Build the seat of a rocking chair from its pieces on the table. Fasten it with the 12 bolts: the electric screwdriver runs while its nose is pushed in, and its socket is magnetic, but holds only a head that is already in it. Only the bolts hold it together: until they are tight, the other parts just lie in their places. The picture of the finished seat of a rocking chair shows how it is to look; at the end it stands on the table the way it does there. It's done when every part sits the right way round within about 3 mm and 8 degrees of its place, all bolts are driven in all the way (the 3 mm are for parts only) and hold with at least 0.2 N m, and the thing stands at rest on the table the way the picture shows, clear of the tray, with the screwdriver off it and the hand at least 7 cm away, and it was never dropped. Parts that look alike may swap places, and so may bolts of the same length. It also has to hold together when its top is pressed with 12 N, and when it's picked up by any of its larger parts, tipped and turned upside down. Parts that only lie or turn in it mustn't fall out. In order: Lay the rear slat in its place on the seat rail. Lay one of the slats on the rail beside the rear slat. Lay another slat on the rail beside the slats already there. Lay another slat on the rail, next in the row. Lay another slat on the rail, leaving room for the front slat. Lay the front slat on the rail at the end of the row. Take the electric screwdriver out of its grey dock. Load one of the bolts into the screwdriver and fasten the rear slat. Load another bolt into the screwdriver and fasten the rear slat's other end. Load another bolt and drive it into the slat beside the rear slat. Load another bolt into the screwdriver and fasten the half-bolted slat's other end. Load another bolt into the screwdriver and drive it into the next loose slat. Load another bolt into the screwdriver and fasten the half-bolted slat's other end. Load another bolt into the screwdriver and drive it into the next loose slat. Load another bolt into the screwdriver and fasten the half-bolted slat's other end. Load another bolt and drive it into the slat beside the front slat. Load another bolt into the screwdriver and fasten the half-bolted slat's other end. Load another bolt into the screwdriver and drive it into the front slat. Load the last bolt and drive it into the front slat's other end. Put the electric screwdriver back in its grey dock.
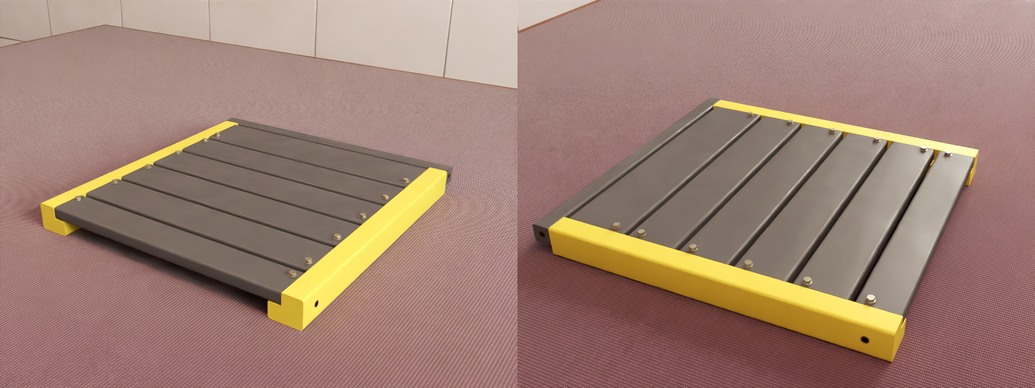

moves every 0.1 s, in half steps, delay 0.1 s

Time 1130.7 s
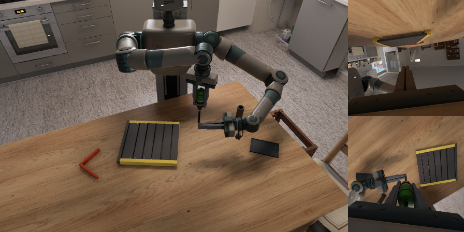C546 R525705468500600500407500537037e444656489 L524742468400508502498500400002e636722537

L498492504
L498490504
L498486504
L498484502
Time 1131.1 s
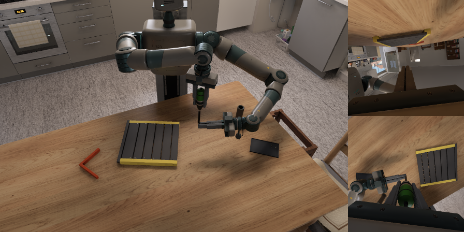C546 R524705468500600500407500537037e444656489 L524741468400509502498500400002e636722538

L498484502
L498482502
L498484502
L498486502
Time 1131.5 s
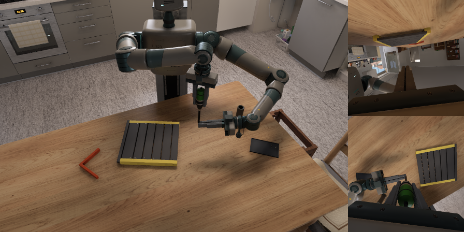C546 R524704468500600500407500537037e444656490 L524739468400509502498500400002e636721538

hold
hold
hold
L498496502
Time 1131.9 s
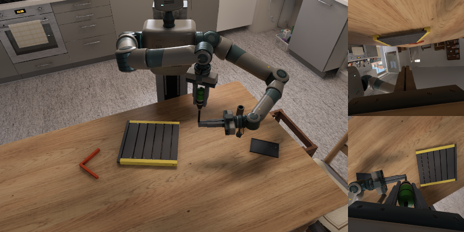C546 R525704468500600500407500536036e444656490 L524738468400509503497500400002e636721537

L498500502
L498504502
L498504502
L498502502
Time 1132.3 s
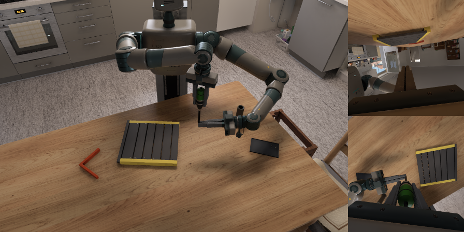C546 R524705468500600500407500536037e444656490 L524739468400509503497500400002e636721537

hold
hold
hold
hold
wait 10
